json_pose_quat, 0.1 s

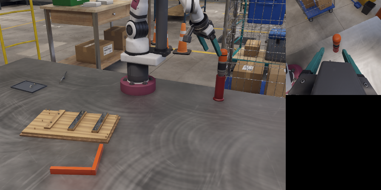R 8 341 990, -56 24 -79, 50 86 -8, 62. Camera 1176 582 1318, -82 -39 -41, -42 91 -1
{"arm": {"position": [0.008, 0.341, 0.990], "rotation": [0.318, -0.258, -0.911, -0.044], "gripper": 0.062}}

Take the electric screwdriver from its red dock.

{"arm": {"position": [-0.015, 0.368, 0.969], "rotation": [0.320, -0.161, -0.932, -0.052], "gripper": 0.061}}
